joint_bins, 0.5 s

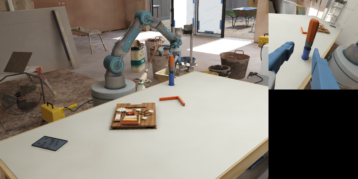R joints -78 36 97 -38 102 -30, 260 368 157, 45 -78 -43, -87 -50 0, 58. Torso joints 16. Base. Camera 1691 -1251 713, -71 62 -34, 67 74 -5

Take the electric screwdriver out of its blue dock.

129 118 152 116 110 127 144 128 128 128 128
